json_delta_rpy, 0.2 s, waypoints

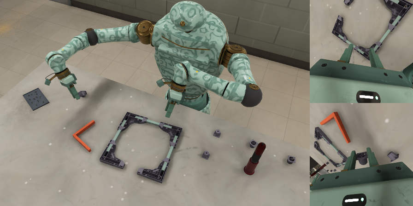R 555 -435 107, 13 45 -88, -34 -82 -47, 32. L 493 58 175, 44 -12 -89, -84 -40 -37, 48. Base. Camera 1241 361 1134, -60 -30 -74, -44 90 0

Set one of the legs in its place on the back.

{"right": {"position": {"x": 16.5, "y": 56.8, "z": 7.6}, "rotation": {"roll": 5.7, "pitch": 3.8, "yaw": -1.3}, "grip": 0.20}, "left": {"position": {"x": 5.4, "y": -29.8, "z": 11.0}, "rotation": {"roll": -4.2, "pitch": -4.0, "yaw": -0.2}, "grip": 0.40}}
